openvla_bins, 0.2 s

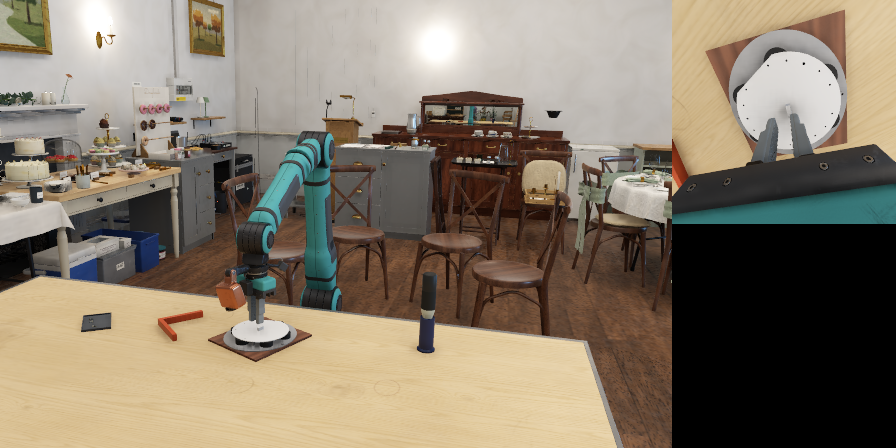R -217 255 1577, -2 97 23, 76 16 -63, 19. Base. Camera 671, 2 -97 -23

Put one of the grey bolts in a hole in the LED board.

103 124 130 128 148 133 43 128 128 128
